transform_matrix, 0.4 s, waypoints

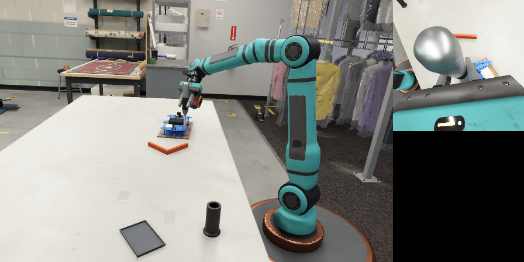R 528 -363 171, 37 63 -68, 86 -51 0, 32. Base. Camera 688 991 534, -16 -93 -34, -99 15 5
matrix: 0.348 0.863 0.367 0.528 0.590 -0.506 0.630 -0.363 0.729 -0.003 -0.684 0.171; gripper: 0.032
base: 0.000 0.000 0.000

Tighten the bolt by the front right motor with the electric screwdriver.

matrix: 0.346 0.863 0.369 0.527 0.588 -0.506 0.631 -0.365 0.731 -0.001 -0.682 0.169; gripper: 0.000
